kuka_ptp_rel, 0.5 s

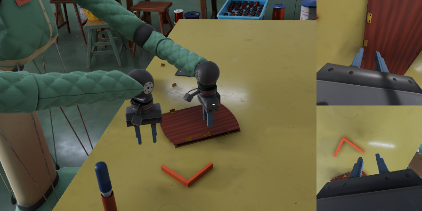R joints 82 56 -107 112 -104 70 -51, 681 -300 932, 1 0 -100, -94 -35 0, 38. L joints 47 12 -57 76 44 -95 77, 836 -30 835, 0 0 -100, -48 88 0, 34. Torso joints 834. Camera 1040 -1172 1655, -28 80 -54, 96 28 -9

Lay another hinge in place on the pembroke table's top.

R: PTP_REL {A1 -0.05, A2 0.05, A3 -0.01, A4 -0.09, A5 0.03, A6 -0.10, A7 -0.14}
L: PTP_REL {A1 -1.98, A2 11.52, A3 -1.44, A4 13.98, A5 5.05, A6 -1.31, A7 -15.05}
